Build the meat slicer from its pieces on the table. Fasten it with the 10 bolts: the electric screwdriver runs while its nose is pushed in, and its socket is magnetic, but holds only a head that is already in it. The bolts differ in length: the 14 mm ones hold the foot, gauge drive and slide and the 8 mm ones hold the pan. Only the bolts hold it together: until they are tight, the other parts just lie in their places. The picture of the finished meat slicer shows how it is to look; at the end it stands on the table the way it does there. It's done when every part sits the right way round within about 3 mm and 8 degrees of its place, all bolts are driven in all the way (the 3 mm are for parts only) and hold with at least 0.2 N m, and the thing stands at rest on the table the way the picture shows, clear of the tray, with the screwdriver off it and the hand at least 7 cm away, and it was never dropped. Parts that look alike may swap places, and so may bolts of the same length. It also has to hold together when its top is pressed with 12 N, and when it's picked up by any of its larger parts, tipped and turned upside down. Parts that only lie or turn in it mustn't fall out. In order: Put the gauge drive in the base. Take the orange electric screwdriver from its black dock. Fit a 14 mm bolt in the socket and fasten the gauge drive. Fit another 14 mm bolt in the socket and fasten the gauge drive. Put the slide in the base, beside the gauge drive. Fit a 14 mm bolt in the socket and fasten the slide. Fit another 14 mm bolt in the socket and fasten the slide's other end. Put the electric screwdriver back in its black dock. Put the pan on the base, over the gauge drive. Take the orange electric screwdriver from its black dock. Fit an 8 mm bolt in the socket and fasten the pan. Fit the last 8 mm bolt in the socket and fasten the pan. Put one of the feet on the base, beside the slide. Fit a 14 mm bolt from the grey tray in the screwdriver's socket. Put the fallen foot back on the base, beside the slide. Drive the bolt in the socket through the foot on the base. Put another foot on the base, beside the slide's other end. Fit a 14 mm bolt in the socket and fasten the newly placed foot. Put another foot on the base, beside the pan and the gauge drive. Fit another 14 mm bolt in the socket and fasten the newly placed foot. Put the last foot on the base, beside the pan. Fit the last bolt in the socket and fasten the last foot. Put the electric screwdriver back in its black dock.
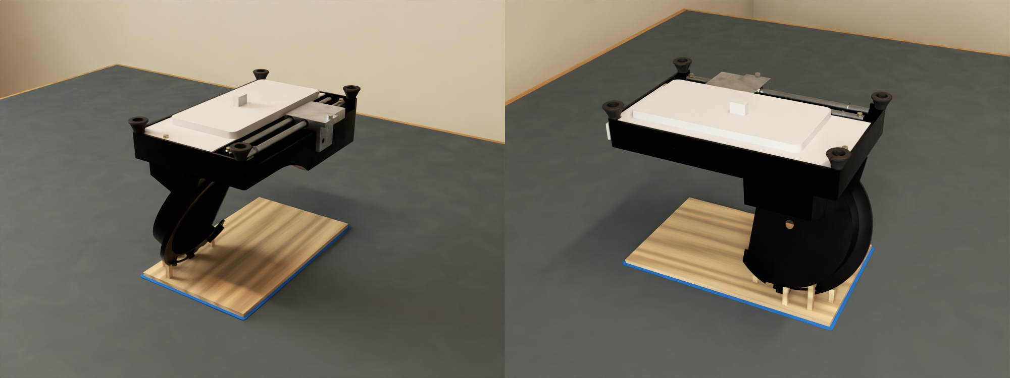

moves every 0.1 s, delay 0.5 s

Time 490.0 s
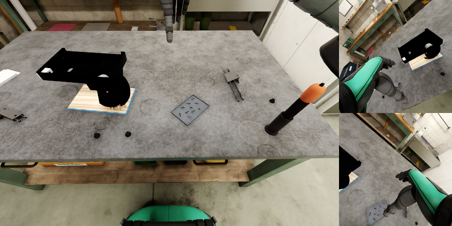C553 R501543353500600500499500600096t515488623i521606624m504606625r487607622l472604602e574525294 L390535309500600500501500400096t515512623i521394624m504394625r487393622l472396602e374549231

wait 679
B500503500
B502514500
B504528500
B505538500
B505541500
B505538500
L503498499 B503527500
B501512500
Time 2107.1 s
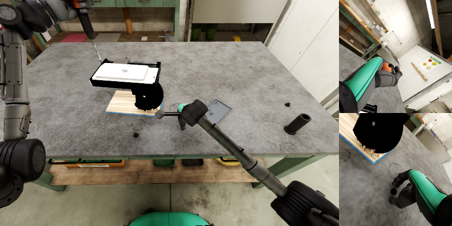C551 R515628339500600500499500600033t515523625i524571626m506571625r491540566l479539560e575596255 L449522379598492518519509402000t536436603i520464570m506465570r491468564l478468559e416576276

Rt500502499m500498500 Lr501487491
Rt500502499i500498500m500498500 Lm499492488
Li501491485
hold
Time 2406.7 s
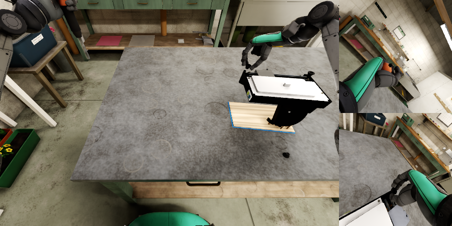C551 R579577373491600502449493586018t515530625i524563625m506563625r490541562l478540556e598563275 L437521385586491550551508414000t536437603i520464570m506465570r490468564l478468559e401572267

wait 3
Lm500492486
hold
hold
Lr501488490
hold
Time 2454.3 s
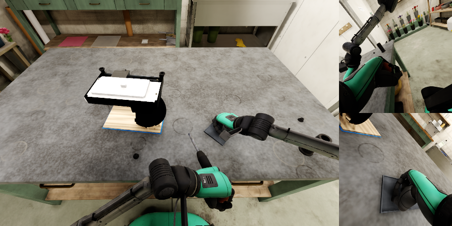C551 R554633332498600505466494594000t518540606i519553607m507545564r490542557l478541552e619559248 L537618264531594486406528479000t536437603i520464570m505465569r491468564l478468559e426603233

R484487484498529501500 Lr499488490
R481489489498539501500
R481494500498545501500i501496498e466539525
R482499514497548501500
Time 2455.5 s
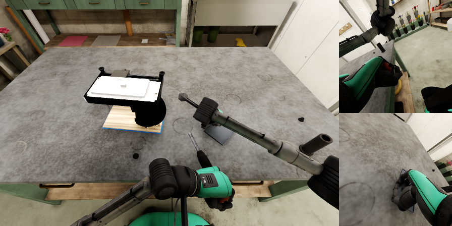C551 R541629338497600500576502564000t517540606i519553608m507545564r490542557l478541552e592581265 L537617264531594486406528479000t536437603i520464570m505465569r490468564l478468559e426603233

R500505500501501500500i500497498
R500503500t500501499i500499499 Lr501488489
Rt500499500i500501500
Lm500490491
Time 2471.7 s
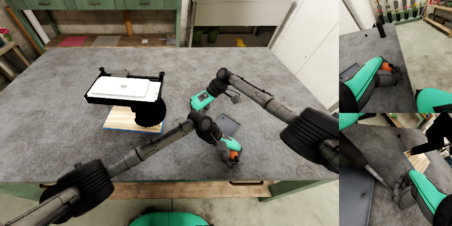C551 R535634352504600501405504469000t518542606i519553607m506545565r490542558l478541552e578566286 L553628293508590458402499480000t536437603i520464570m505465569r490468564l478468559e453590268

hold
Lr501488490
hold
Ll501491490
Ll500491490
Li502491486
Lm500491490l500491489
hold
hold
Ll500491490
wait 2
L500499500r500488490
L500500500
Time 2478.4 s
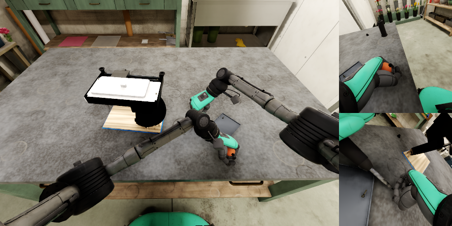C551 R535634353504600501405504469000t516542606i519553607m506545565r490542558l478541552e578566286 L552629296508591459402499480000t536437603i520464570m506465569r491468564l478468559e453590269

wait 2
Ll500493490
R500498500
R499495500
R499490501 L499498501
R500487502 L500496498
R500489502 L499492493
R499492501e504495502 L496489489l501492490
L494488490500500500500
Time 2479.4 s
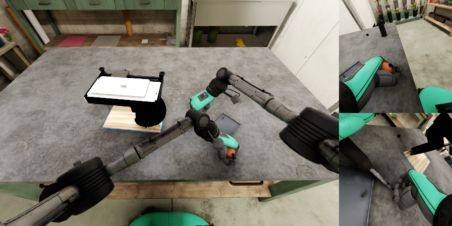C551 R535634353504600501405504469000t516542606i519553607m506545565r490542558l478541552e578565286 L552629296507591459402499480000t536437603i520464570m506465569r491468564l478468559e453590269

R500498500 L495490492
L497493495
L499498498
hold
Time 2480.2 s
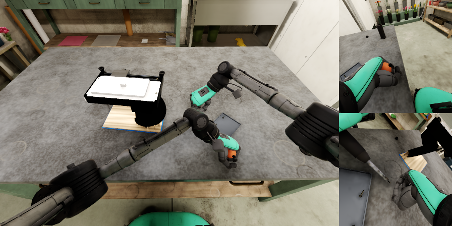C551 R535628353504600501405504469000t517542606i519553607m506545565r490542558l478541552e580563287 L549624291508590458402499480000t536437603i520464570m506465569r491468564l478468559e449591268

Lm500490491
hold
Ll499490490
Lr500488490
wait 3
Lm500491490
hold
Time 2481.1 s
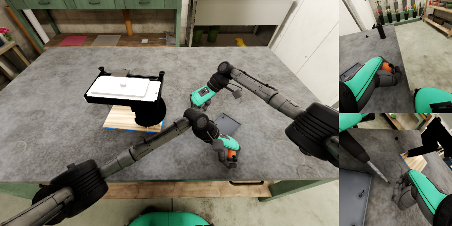C551 R535628353504600501405504469000t517542606i519553607m506545565r490542558l478541552e580563287 L550624291508590457402499480000t536437603i520464570m506465570r490468564l478468559e449591268

hold
hold
Lr501488490
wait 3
Ll500491489
hold
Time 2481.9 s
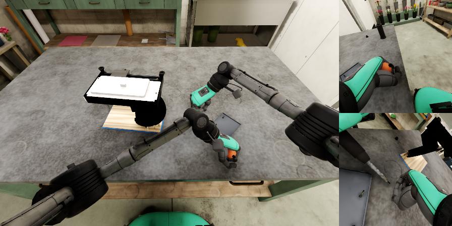C551 R535628353504600501405504469000t517542606i519553607m506545565r490542558l478541552e580563287 L550624291508590457402499480000t536437603i520464570m506465569r491468564l478468559e449591268

hold
hold
hold
hold
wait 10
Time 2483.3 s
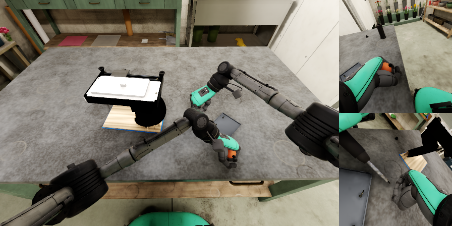C551 R535628353504600501405504469000t517542606i519553607m506545565r490542558l478541552e580563287 L550624291508590457402499480000t536437603i520464570m506465569r491468564l478468559e449591268

Lr500488490
hold
Li502491486
hold
hold
Lm499490491
hold
hold
Ll500491490
hold
hold
Lm500491490
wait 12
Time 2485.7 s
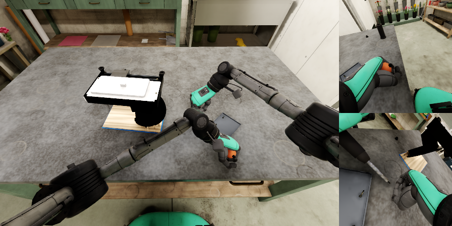C551 R535628353504600501405504469000t517542606i519553607m506545565r490542558l478541552e580563287 L550624291508590457402499480000t536437603i520464570m505465569r491468564l478468559e449591268

hold
Li501490486
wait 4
Lr499488489
hold
hold
Lr500488490
Lm500490491
hold
hold
hold
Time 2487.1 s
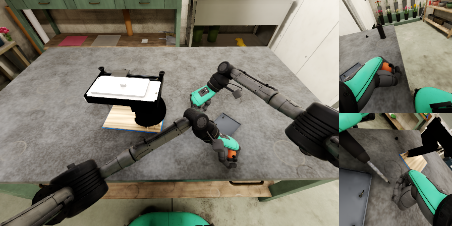C551 R535628353504600501405504469000t517542606i519553607m506545565r490542558l478541552e580563287 L550624291508590457402499480000t536437603i520464570m505465569r490468563l478468559e449591268

hold
hold
hold
hold
hold
Lm500491490r501488490
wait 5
Li502491486
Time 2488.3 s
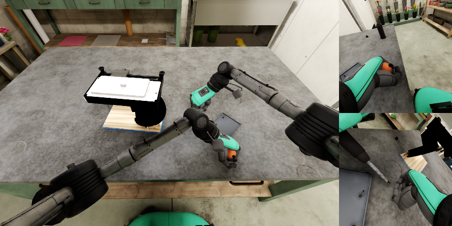C551 R535628353504600501405504469000t517542606i519553607m506545565r490542558l478541552e580563287 L550624291508590457402499480000t536437603i520464570m506465569r491468564l478468559e449591268

hold
hold
hold
Lr500488490
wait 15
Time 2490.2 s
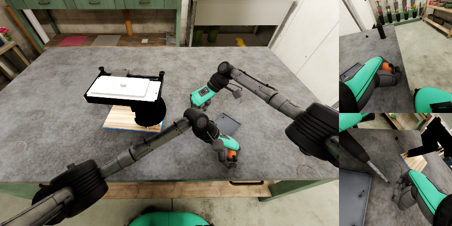C551 R535628353504600501405504469000t517542606i519553607m506545565r490542558l478541552e580563287 L550624291508590457402499480000t536437603i520464570m506465569r491468564l478468559e449591268

hold
hold
Lm500490491
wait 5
Li501490486
hold
hold
hold
hold
Lr500488491
hold
hold
hold
Lm499491490
hold
Lr500488490
hold
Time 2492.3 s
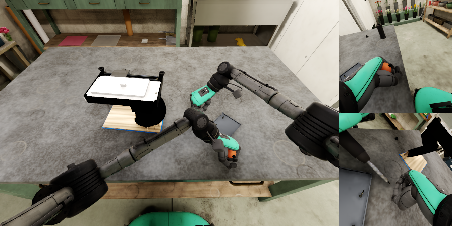C551 R535628353504600501405504469000t517542606i519553607m506545565r490542558l478541552e580563287 L550624291508590457402499480000t536437603i520464570m506465570r491468564l478468559e449591268

hold
Lm500491490
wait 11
Li502491486
hold
hold
hold
Lm500491490r500488489
hold
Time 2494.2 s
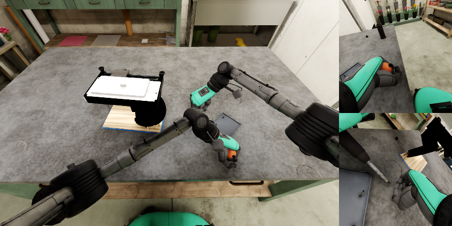C551 R535628353504600501405504469000t517542606i519553607m506545565r490542558l478541552e580563287 L550624291508590457402499480000t536437603i520464570m505465569r491468564l478468559e449591268

hold
hold
hold
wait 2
Lm500490491
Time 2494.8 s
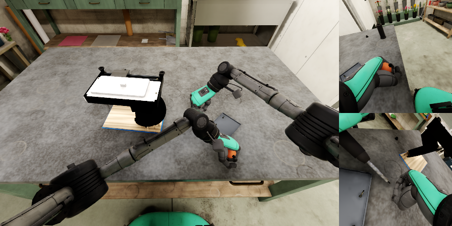C551 R535628353504600501405504469000t517542606i519553607m506545565r490542558l478541552e580563287 L550624291508590457402499480000t536437603i520464570m505465569r491468564l478468559e449591268

hold
hold
Lr499488490
hold
hold
Lr500488490
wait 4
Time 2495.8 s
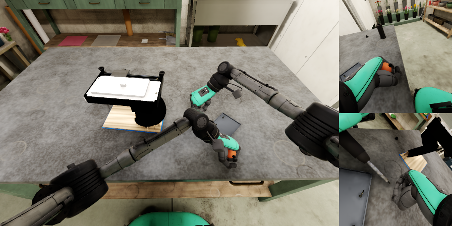C551 R535628353504600501405504469000t517542606i519553607m506545565r490542558l478541552e580563287 L550624291508590457402499480000t536437603i520464570m506465570r490468564l478468559e449591268

hold
hold
Lm500491490
hold
hold
Lr501488490
hold
hold
hold
hold
hold
Li501490486
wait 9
Lr500488490
hold
hold
hold
Lm499490491
hold
hold
hold
hold
hold
hold
Lm500491490
hold
hold
Lr500488491
hold
hold
hold
hold
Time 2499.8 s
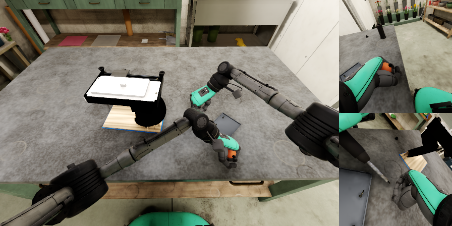C551 R535628353504600501405504469000t517542606i519553607m506545565r490542558l478541552e580563287 L550624291508590457402499480000t536437603i520464570m505465569r491468564l478468559e449591268

Li502491486r500488490
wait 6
Lm500490490
hold
hold
hold
hold
R499493500 L495496497
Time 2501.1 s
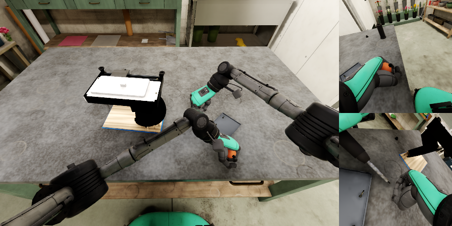C551 R535628353504600501405504469000t517542606i519553607m506545565r490542558l478541552e580563287 L550624291508590457402499480000t536437603i520464570m505465569r491468564l478468559e449591268

R497484500500502501500 L488493494
R495472501498505504500 L481486493501499499500
R493462502496508506500 L477478492501498498500
R490455503495510508500 L480468495499495496500e475499497
R489452503495512509500 L485459500498493494500
R489450504494512510500 L490453504498492493500
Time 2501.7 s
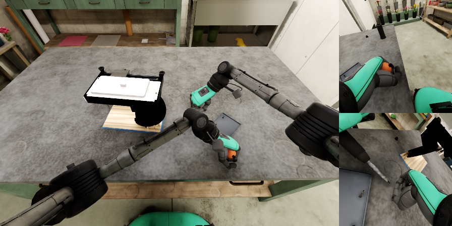C551 R534626353504600501405504469000t517542606i519553607m506545565r490542558l478541552e581562286 L548623290508590458402499480000t536437603i520464570m505465569r491468564l478468559e446591267

R488450503494512510500e508489500 L493452503497491493500
R488449503494513510500 L493450504497490492500
R487450504494513510500 L492449505498491492500
R483456505494512510500 L493450505498491492500
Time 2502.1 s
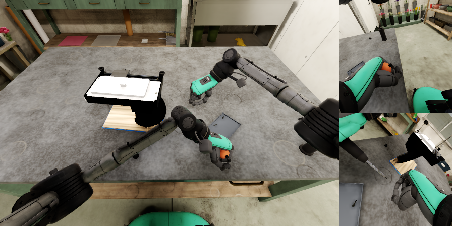C551 R531612354495600496402495480000t518542606i519553607m506545565r490542558l478541552e584560287 L541615288513590458403503476000t536437603i520464570m505465569r491468564l478468559e438592266

R478462507494512510500 L494450506497490492500
R470475509494513509500 L494450506497490492500
R461486510494513510500 L493450505498491492500
R455495511494512510500e484506505 L492451504498491492500
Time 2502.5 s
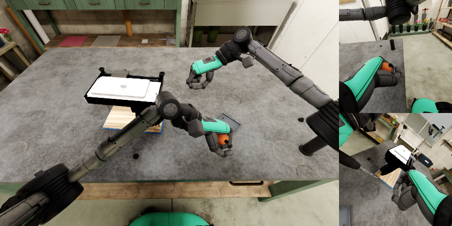C551 R526591356480597490402479499000t518542606i519553607m506545565r490542558l478541552e587556286 L537595290530585457408512462000t536437603i520464570m505465569r491468564l478468559e433592266

R452499512495513510500 L492451504497490492500r500488489
R452500513495513510500 L493451504497490492500l499491491e497488514
R452500513495513510500 L494451504498491492500e495484517
R451501512495513510500 L494450504498491492500
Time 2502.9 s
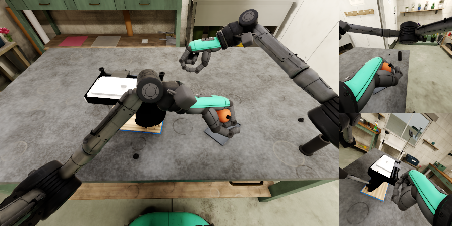C551 R516575359464592487408467520000t518542606i519553607m506545565r490542558l478541552e586554288 L535573292546578458417521448000t536437603i520464570m505465569r491468564l478468559e432590267

R450503511495513509500r500501500 L494450503498490492500l500491490e501483517
R450503511495513509500 L493451502498490492500e495477520
R450502511495513510500 L492452503498490492500i501491486
R451503511495513510500 L488459508498490492500
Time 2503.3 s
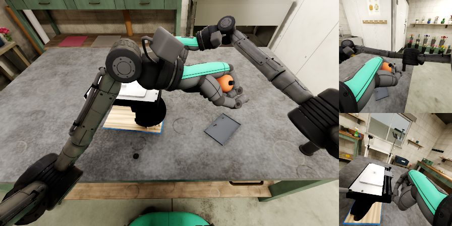C551 R495573364448585487419457539000t518542606i519553607m506545565r490542558l478541552e578557290 L533551294562569463429528435000t536437603i520464570m505465569r491468564l478468559e432587272

R454502511496513509500 L484468514498491492500
R464502508497510506500e475498500 L477480521497491492500
R476502504498507504500 L471490528497490492500
R488501502499504502500 L467498532498490492500
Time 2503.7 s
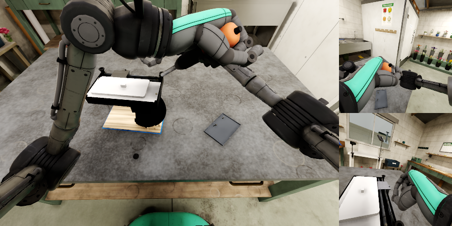C551 R473573370435575491435451557000t518542606i519553607m506545565r490542558l478541552e566560292 L530530296575559470444533424000t536437603i520464570m505465569r491468564l478468559e431579279

R495501501500502501500 L464501534498490493500
L464501534497490493500
L464501533497490492500r499488490
L465502533498490492500
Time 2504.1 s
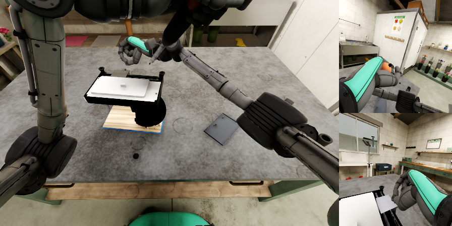C551 R454573374425566497452448571000t518542606i519553607m506545565r490543558l478541552e552561292 L524515303585548479460536416000t536437603i520464570m505465569r491468564l478468559e431576282

L466501532498490493500
L466500533497490493500r500488490
L465500533497490492500m500490491
L465501533497490492500l500491489
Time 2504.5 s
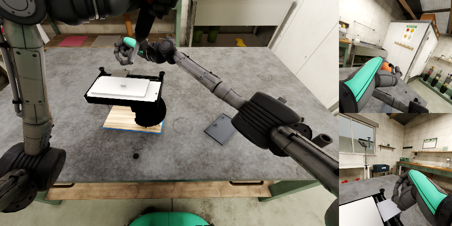C551 R451573375423564499456448573000t518542606i519553607m506545565r490543558l478541552e550561292 L509515318593536491477535409000t536437603i520464570m505465569r491468564l478468559e424581275

L465502533497489493500
L465501532497489493500
L465500532497490492500
L465500533497490492500
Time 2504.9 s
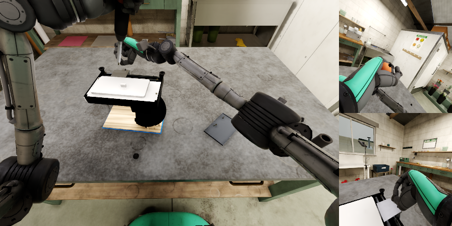C551 R451573375423564500456448573000t518542606i519553607m506545565r490543558l478541552e550561292 L494515333597524503495533406000t536437603i520464570m505465569r490468564l478468559e422585270

L465501534497490492500
L465500535497489492500
L466498535497489493500r501488490
L467498532497490493500
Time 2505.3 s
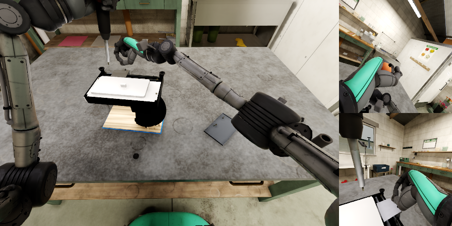C551 R451573375423564500456448573000t518542606i519553607m506545565r490543558l478541552e550561292 L477515350598511519516527405000t536437603i520464570m505465569r490468564l478468559e421586268

L468500530497490493500m500491490
L476505523498492494500
L485509516499495496500l500491490
R501499499 L492513508499497498500
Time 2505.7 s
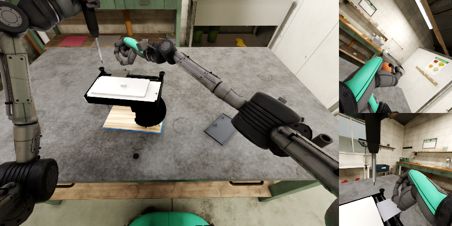C551 R451573375423564500456448573000t518542606i519553607m506545565r490543558l478541552e550561292 L463516364595500531531521407000t536437603i520464570m505465569r490468564l478468559e422585270

L498515503499498500500
L501512500r500488490
L502508499
L501504498499500501500
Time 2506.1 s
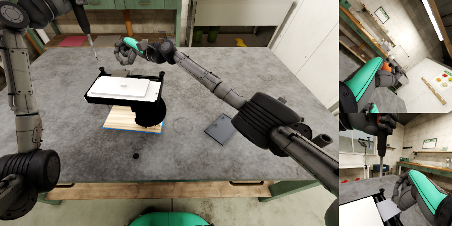C551 R451573375423564500456448573000t518542606i519553607m506545565r490543558l478541552e550561292 L450516377590492543544513411000t536437603i520464570m506465569r491468564l478468559e423583273

hold
hold
hold
hold
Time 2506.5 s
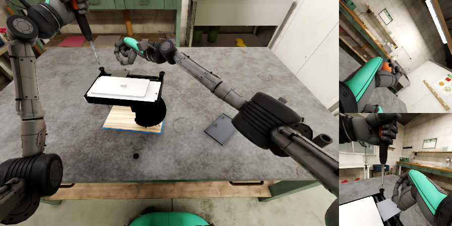C551 R451573375423564500456448573000t518542606i519553607m506545565r490543558l478541552e550561292 L447523380588490546547511412000t536437603i520464570m506465569r491468564l478468559e424585271

Li502491486
hold
Lm500490491
hold
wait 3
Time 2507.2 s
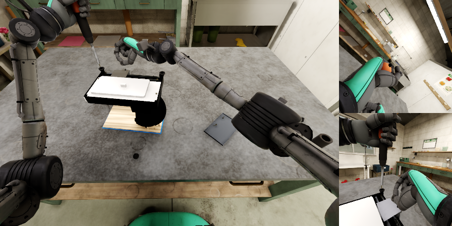C551 R451573375423564500456448573000t518542606i519553607m506545565r490543558l478541552e550561292 L448524380588491546547511412000t536437603i520464570m506465569r491468564l478468559e424585270

hold
hold
hold
hold
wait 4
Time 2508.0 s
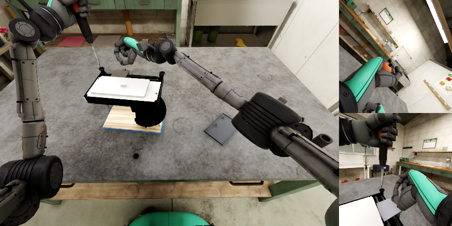C551 R451573375423564500456448573000t518542606i519553607m506545565r490543558l478541552e550561292 L448524380588491546547511412000t536437603i520464570m506465569r491468564l478468559e424585270

hold
hold
hold
hold
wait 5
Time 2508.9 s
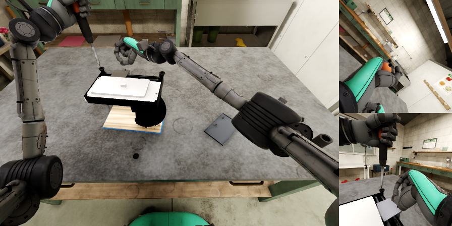C551 R451573375423564500456448573000t518542606i519553607m506545565r490543558l478541552e550561292 L448524380588491546547511412000t536437603i520464570m506465569r491468564l478468559e424585270

hold
Li501490486
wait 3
Lm499491490l501490491
hold
hold
Ll501492491
Lr499488491
Ll500492490
hold
